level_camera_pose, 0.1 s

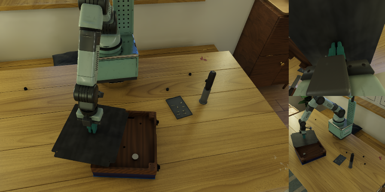R -184 824 566, -1 100 -1, -99 -1 17, 7. Camera 973, 3 73 68, 100 -5 0
R454706392499600499401499517007

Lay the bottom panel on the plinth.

R467706391500600498401500512000
